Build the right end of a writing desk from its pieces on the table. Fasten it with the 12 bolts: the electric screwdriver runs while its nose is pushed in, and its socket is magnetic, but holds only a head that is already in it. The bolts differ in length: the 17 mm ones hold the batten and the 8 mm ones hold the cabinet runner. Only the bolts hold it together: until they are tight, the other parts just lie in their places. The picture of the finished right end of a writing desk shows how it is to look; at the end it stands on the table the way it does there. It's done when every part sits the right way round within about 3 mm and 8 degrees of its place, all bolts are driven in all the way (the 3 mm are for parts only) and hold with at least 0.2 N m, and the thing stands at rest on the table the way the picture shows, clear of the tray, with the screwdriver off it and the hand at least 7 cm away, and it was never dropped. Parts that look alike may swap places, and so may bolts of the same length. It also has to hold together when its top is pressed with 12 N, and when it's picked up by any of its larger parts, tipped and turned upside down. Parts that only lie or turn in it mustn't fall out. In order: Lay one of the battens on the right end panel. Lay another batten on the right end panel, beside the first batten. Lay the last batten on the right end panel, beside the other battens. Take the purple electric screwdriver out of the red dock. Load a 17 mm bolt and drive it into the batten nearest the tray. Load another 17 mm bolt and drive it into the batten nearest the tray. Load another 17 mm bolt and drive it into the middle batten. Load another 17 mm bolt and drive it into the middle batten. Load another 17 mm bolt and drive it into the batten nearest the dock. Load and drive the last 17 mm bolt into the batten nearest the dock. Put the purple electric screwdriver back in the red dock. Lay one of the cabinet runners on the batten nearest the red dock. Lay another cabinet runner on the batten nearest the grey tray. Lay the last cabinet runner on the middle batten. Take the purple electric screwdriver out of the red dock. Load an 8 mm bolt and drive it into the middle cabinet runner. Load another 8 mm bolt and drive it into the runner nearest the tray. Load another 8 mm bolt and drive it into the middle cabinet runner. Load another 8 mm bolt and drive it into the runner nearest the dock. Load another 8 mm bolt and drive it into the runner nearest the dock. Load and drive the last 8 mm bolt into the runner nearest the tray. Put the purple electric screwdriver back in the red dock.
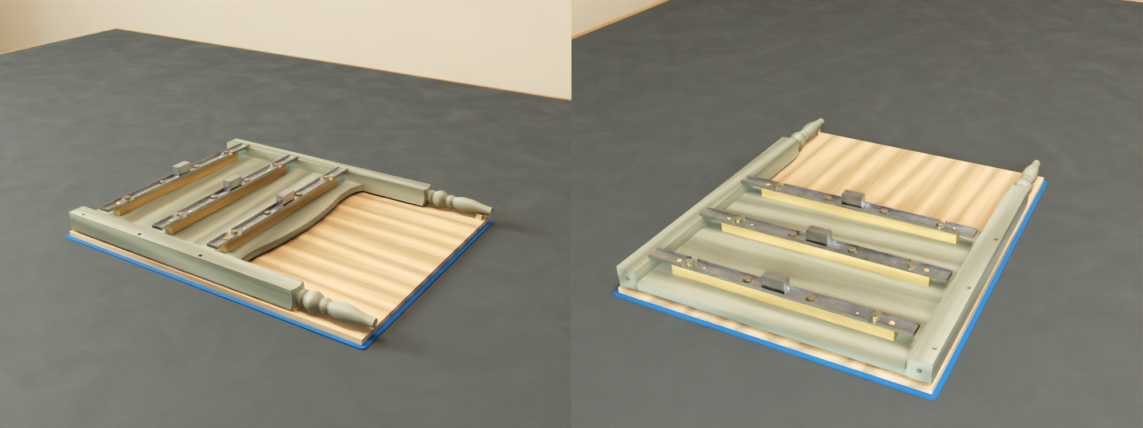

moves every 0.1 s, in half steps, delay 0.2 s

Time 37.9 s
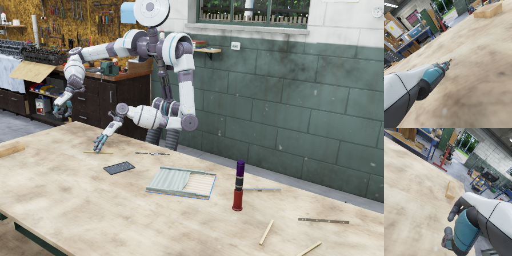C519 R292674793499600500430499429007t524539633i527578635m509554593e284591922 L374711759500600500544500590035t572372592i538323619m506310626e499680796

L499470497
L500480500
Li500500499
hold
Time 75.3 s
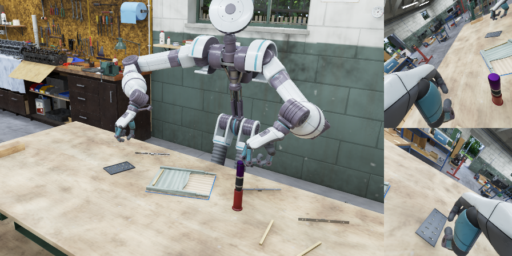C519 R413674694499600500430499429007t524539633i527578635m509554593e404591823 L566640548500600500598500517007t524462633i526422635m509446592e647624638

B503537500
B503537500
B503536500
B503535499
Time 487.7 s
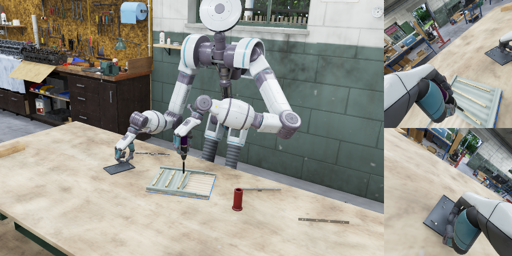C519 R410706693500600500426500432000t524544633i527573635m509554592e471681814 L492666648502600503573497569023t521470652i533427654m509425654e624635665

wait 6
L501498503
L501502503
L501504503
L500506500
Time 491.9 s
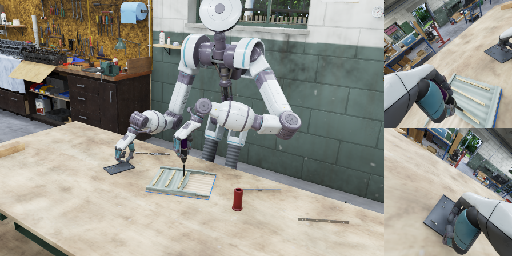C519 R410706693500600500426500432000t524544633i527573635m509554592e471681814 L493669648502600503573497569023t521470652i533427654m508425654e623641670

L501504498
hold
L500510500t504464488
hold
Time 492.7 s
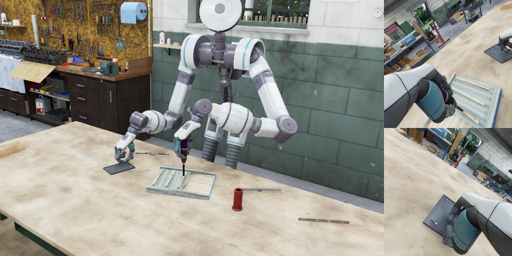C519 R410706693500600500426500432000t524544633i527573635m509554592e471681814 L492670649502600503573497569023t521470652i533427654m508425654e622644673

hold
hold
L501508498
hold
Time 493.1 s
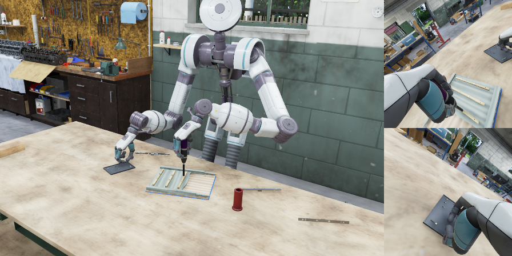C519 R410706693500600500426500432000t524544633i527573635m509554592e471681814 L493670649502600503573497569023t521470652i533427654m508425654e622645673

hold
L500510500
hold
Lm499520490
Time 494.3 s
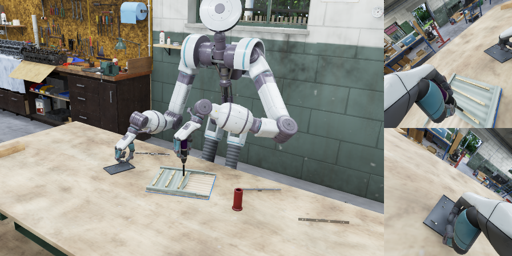C519 R410706693500600500426500432000t524544633i527573635m509554592e471681814 L492671649502600503573497569023t521470652i533427654m509425654e622645673

hold
hold
hold
hold
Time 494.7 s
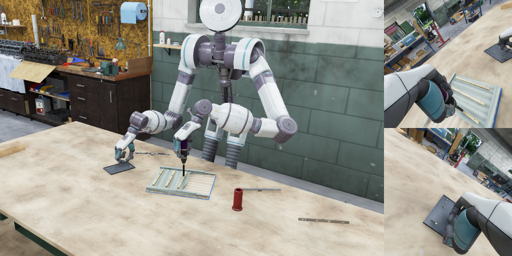C519 R410706693500600500426500432000t524544633i527573635m509554592e471681814 L492671649502600503573497569023t521470652i533427654m509425654e622645673

L500510500
Lt503463487
hold
hold
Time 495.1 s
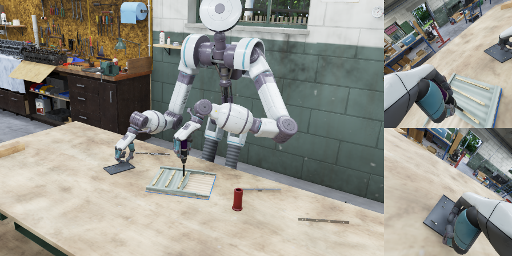C519 R410706693500600500426500432000t524544633i527573635m509554592e471681814 L492671649502600503573497569023t521470652i533427654m509425654e622645673

hold
hold
hold
hold
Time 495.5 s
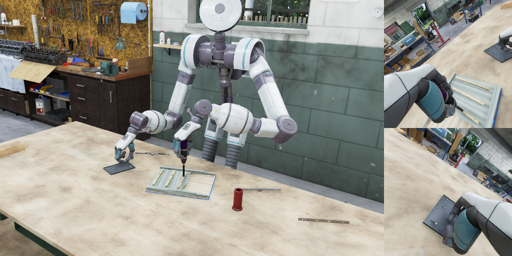C519 R410706693500600500426500432000t524544633i527573635m509554592e471681814 L492671649502600503573497569023t521470652i533427654m509425654e622645673

L500510500
hold
hold
hold
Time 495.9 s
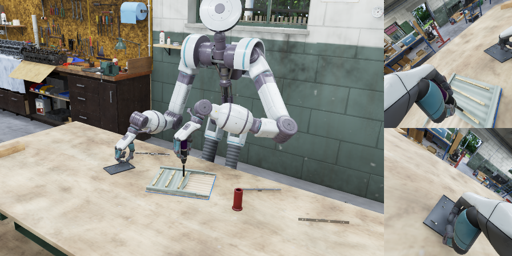C519 R410706693500600500426500432000t524544633i527573635m509554592e471681814 L492671649502600503572497569023t521470652i533427654m509425654e622645673

hold
hold
hold
hold
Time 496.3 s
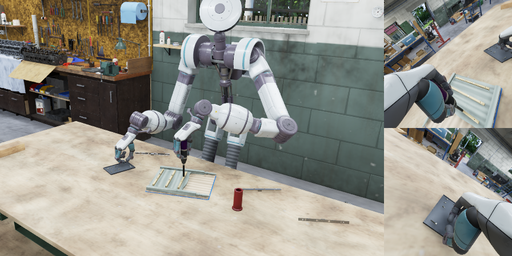C519 R410706693500600500426500432000t524544633i527573635m509554592e471681814 L492671649502600503572497569023t521470652i533427654m509425654e622645673

L501510498
hold
hold
L500508500
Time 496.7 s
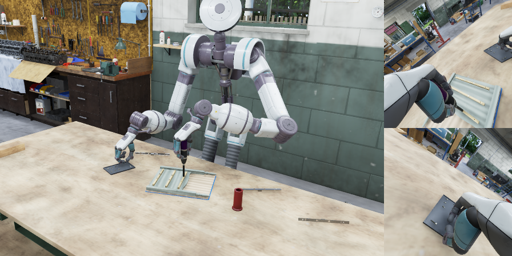C519 R410706693500600500426500432000t524544633i527573635m509554592e471681814 L492672649502600503573497569023t521470652i533427654m509425654e622645673

hold
hold
hold
L500510500
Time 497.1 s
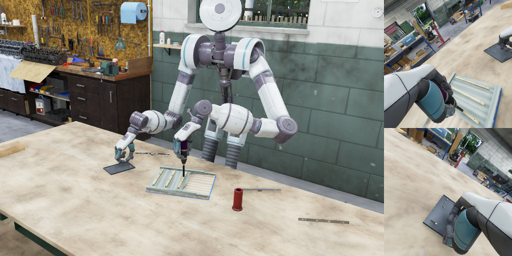C519 R410706693500600500426500432000t524544633i527573635m509554592e471681814 L492672649502600503572496569023t521470652i533427654m509425654e622645673

hold
Li498513495
hold
hold
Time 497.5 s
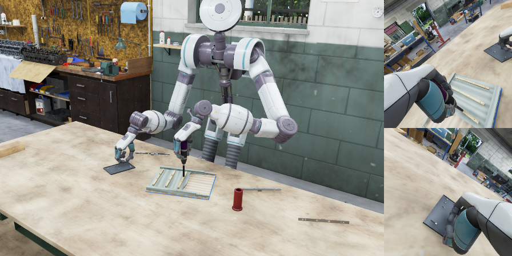C519 R411706693500600500426500432000t524544633i527573635m509554592e471681814 L492672649502600503572497569023t521470652i533427654m509425654e622645673

hold
hold
hold
hold
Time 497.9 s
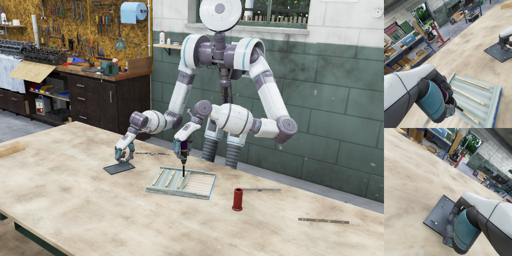C519 R410706693500600500426500432000t524544633i527573635m509554592e471681814 L492672649502600503572497569023t521470652i533427654m509425654e622645673

hold
L499508502502502501500t496463487m499518491
hold
hold
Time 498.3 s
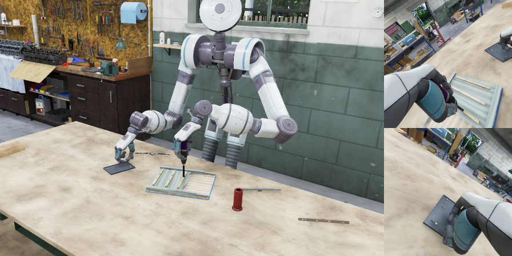C519 R411706693500600500426500432000t524544633i527573635m509554592e471681814 L493672649502600503572497569023t525470652i533426654m508426654e622645673

Lt499464487e442624619
L500504500
L504502502t500463487
L502490501
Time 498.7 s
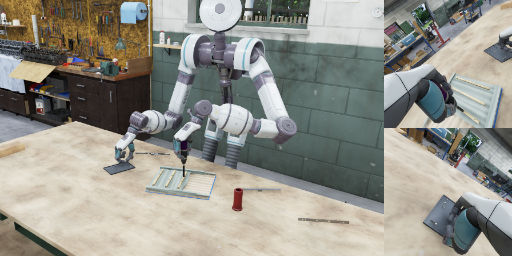C519 R411705693500600500426500432000t524544633i527573635m509554592e471681814 L492671648501600503573497568023t522470652i533427654m508426654e619651678

L502486501
L503484499
L500484500
hold
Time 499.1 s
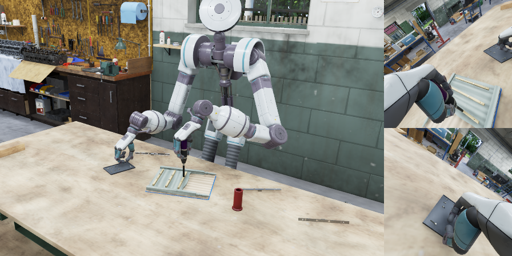C519 R410706693500600500426500432000t524544633i527573635m509554592e471681814 L493670649501600504573497569023t521470652i533427654m508426654e614660687

Lm500520490
hold
hold
hold
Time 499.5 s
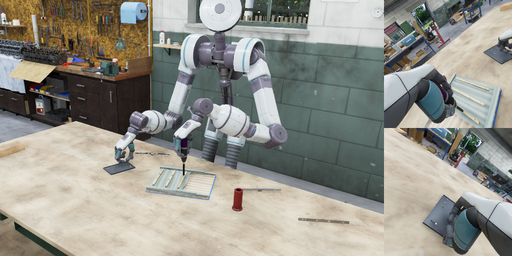C519 R410706693500600500426500432000t524544633i527573635m509554592e471681814 L492669649502600503573497569023t520470652i533427654m508425654e614660687

hold
hold
hold
hold
hold
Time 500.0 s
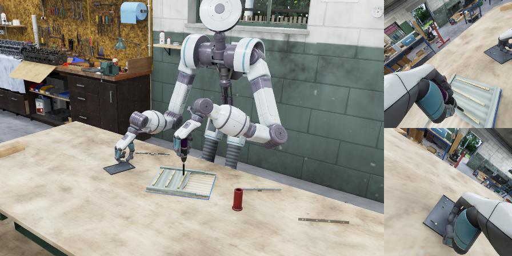C519 R410706693500600500426500432000t524544633i527573635m509554592e471681814 L492669649502600504573496569023t520470652i534428654m509425654e614660686

hold
Lt503463488
hold
hold
hold
Lt503463487
hold
hold
Lt504463487
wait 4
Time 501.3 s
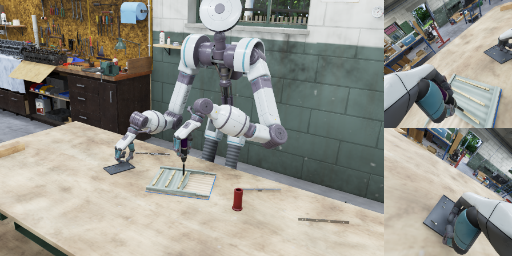C519 R410706693500600500426500432000t524544633i527573635m509554592e471681814 L492669649502600504573496569023t520470652i534428654m509425654e614660687

hold
hold
hold
Lt504463487
hold
hold
hold
hold
Lt504463487
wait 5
Lt505463487
hold
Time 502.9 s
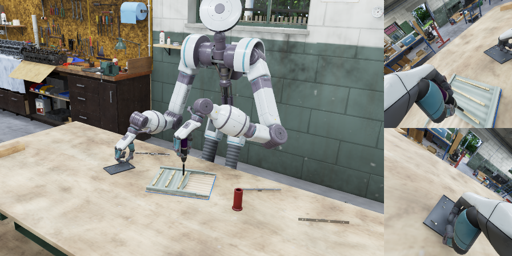C519 R410706693500600500426500432000t524544633i527573635m509554592e471681814 L492669649502600504573496569023t521470652i534427654m509425654e614660687

hold
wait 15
R503500499
R509502495500506500500
R518502489500512500500e512504488
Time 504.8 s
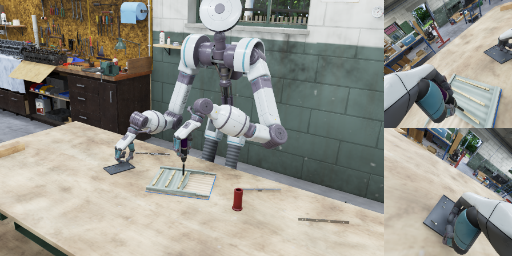C519 R410706693500600500426500432000t524544633i527573635m509554592e471681814 L492669649502600504573496569023t521470652i534427654m509425654e614660687

R530504483500518500500e504500486
R531506481500518500500e496498489 Lm498521489
R524508485500514500500e493498490
R515510491502510501500e491498496
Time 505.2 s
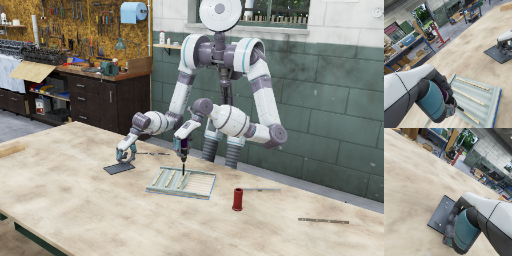C519 R414706691500600500421500438000t524544633i527573635m509554592e472681812 L493669649502600504573496569023t521470652i534427654m509425654e614660686

R507508494e483496503
R501506498e481494509
hold
hold
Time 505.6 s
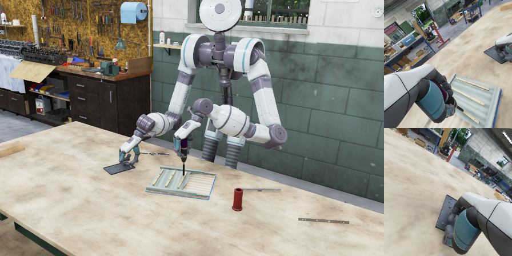C519 R418708689499600501417500445000t524544633i527573635m509554592e469680812 L492669649502600504573496569023t521470652i534427654m508425654e614660686

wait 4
Rt500499500
R500502500
hold
hold
hold
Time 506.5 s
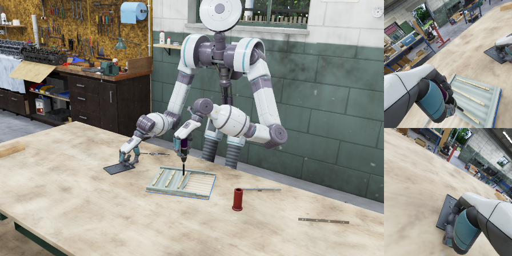C519 R418709689500600501417500445000t524544633i527573635m509554592e469680812 L493669649502600504573496569023t521470652i534427654m508425654e614660687

Lt503463487
Rt501500501
hold
Re520506496
hold
Rt500499500
R498500499
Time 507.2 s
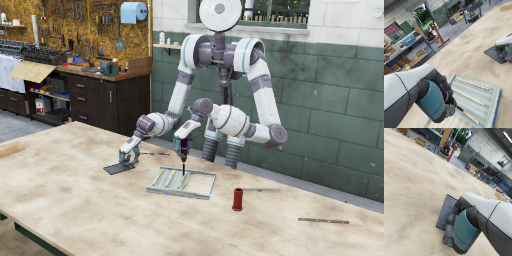C519 R418709689500600501417500445000t524544633i527573635m509554592e470680811 L492669649502600504573496569023t521470652i533427654m508425654e614660687

R495500498
R494500495
R494500495
R495500496
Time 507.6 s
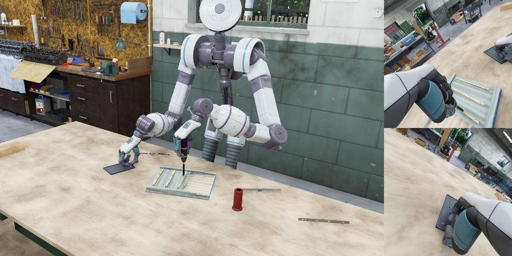C519 R417709688500600501417500445000t524543633i527573635m509554592e470681810 L492669649502600504573496569023t521470652i533427654m508425654e614660687

R495500498
R493500497t500501500
R493500497
R494502495
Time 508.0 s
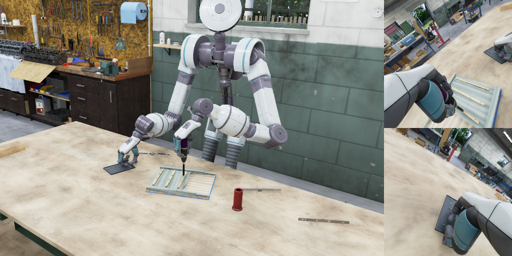C519 R416709688500600501417500445000t524543633i527573635m509554592e470680810 L493669649502600504573496569023t521470652i533427654m508425654e614660686

R495502496
R495502496
R495502498
R493500497
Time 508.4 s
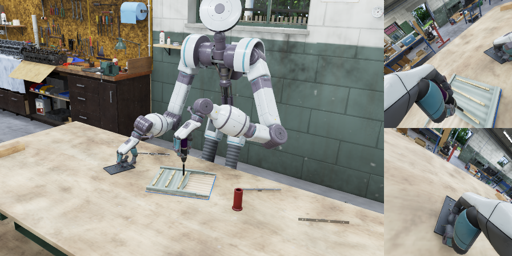C519 R414709687500600501417500445000t524544633i527573635m509554592e469680809 L492669649502600504573496569023t521470652i533427654m508425654e614660686

R495500498
R496500498
hold
R500500500
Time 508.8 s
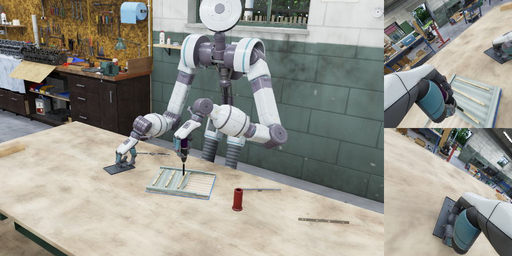C519 R413709686500600501417500445000t524544633i527573635m509554592e469680808 L492669649502600504573496569023t521470652i533427654m508425654e614660687

hold
hold
R500498500
R500490500
R500484500
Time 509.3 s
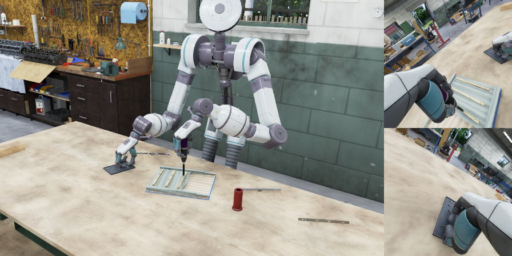C519 R413709686500600501417500445000t524544633i527573635m509554592e469680808 L492669649502600504573496569023t521470652i533427654m508425654e614660687

hold
Lt503463487
hold
hold
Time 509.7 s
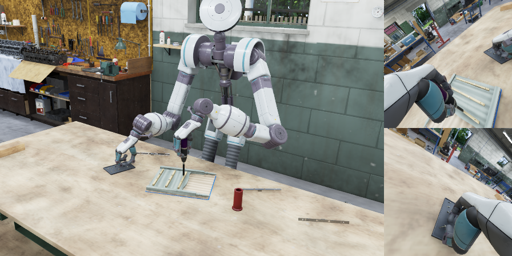C519 R413707686500600501417500445000t524544633i527573635m509554592e468680808 L493669649502600504573496569023t521470652i533427654m508425654e614660687

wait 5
R497498501500496500500
R495498502498490499500
R490498502498480499500
R485498504500472500500
R480496504500464500500
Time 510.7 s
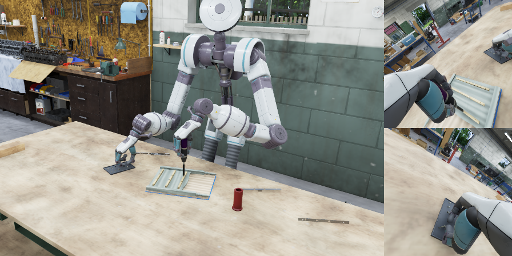C519 R412707686500600500420500440000t524544633i527573635m509554592e466679810 L493669649502600504573496569023t521470652i533427654m508425654e614660686

R478496505498460499500
R478494505498462499500
R482496505499468497500
R488498503499476497500
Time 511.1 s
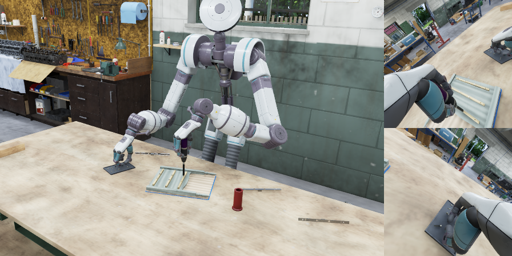C519 R409707686499600500435500424000t524544633i527573635m509554592e457676814 L492669649502600504573496569023t521470652i533427654m508425654e614660687

R493500501499484497500
hold
hold
hold
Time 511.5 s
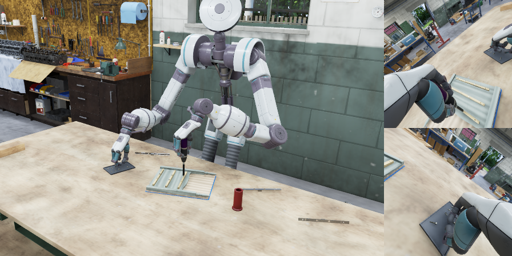C519 R406706687500600500451500413000t524544633i527573635m509554592e449672818 L492669649502600504573496569023t521470652i533427654m508425654e614660687

hold
Lt502463487
hold
hold
Lt503463487
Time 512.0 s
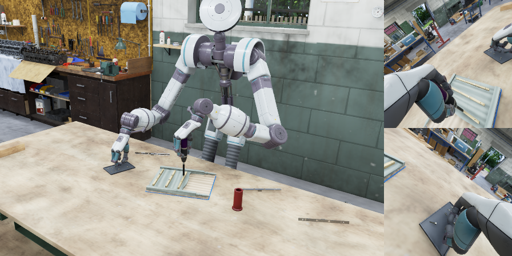C519 R406706687500600500451500413000t524544633i527573635m509554592e449672818 L492669649502600504573496569023t520470652i533427654m508425654e614660687

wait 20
R507500499500498500500
R517502497500496500500
R528502491500494500500
R536504488499492502500
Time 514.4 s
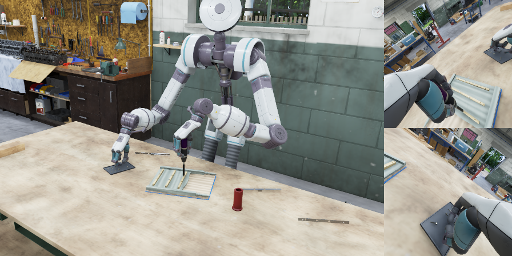C519 R408706687500600500452500412000t524544633i527573635m509554592e449672818 L492669649502600504573496569023t520470652i533427654m508425654e614660687

R538504489499492502500
R535508491500492500500
R520508494
R508510497
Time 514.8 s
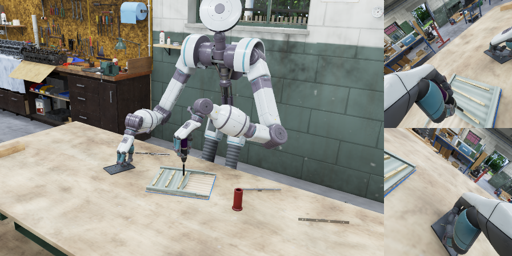C519 R414707684500600500456499410000t524544633i527573635m509554592e451673818 L493669649502600504573496569023t520470652i533427654m508425654e614660687

R503510499
R500508500
Lt504463487
hold
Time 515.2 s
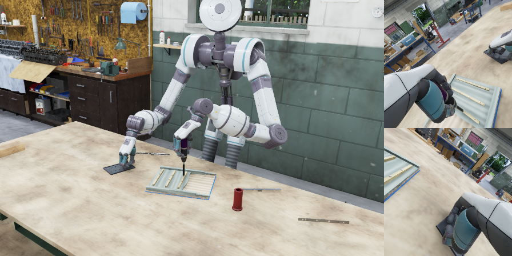C519 R416709684500600500458500409000t524544633i527573635m509554592e452674818 L492669649502600504573496569023t520470652i533427654m508425654e614660686

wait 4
R500502500
Rt500502500i500498500
Rt500504500i501495500
Rt500504500
Rt500504500i501495500
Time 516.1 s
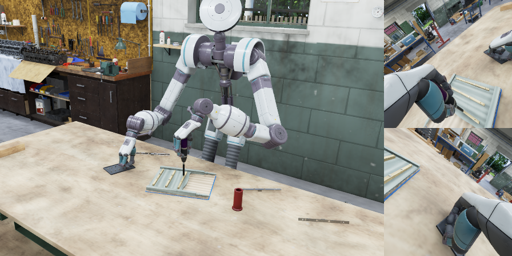C519 R416709684500600500458500409000t524544633i527573635m509554592e452674818 L493669649502600504573496569023t521470652i533427654m508425654e614660687

R502502501t500504500i500496500
hold
Rt500501499i500499499
Rt500502499i500497499m500500496
